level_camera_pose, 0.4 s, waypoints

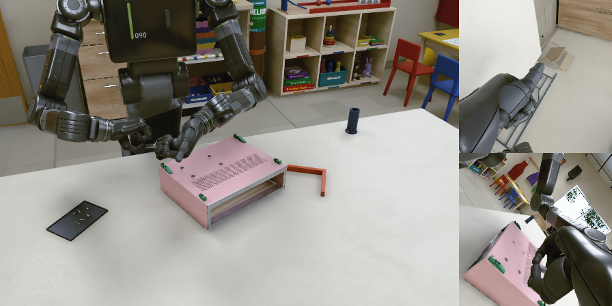R -227 585 990, 49 86 16, 59 -46 66, 0, tips 17 39 106, 19 52 108, 6 45 63, -10 43 56, -22 42 51. L -173 461 820, -80 -40 -44, 3 -77 64, 0, tips 66 -94 80, 21 -44 79, 5 -37 74, -11 -35 72, -29 -49 78. Base. Camera 792, 0 52 85, 100 0 0
R443646497549586516559454566000t500500500i500500500m500500500r500500500l500500500 L457615455420460456503423564000t500500500i500500500m500500500r500500500l500500500 B500500500

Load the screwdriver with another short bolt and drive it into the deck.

R443645497548586516559454566000t500505497i501496498l501499501 L457615455420460455503423563000t498499500i500499497m500499495r500500497l500500499
